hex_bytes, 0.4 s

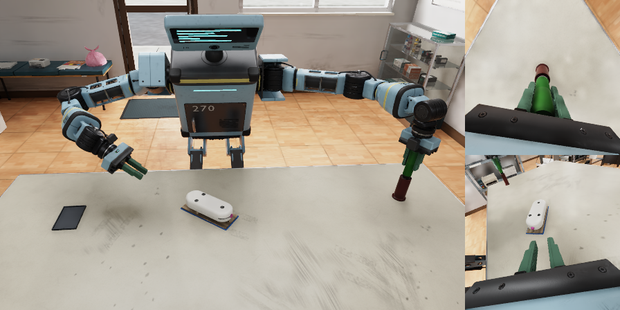R -311 651 908, 83 50 -25, -29 0 -96, 21. L 631 636 946, 1 100 0, 55 0 -84, 30. Camera 785, 0 54 84, 100 0 0

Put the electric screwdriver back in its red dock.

8008007FF800800800CE98077F78097FE80980190D
